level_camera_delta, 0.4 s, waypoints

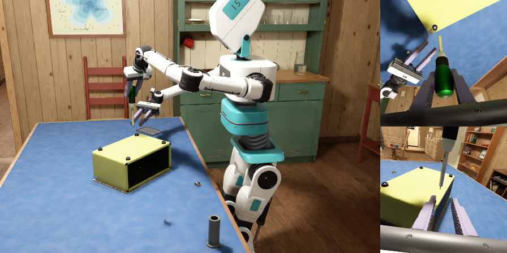R -266 634 1885, -35 29 -89, -93 -3 36, 37. L -282 469 1831, -32 84 44, -81 0 -59, 38. Base. Camera 829, 0 33 95, 100 -1 0

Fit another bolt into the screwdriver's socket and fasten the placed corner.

R525535573555496490507 L525519517500511500463 B500500500
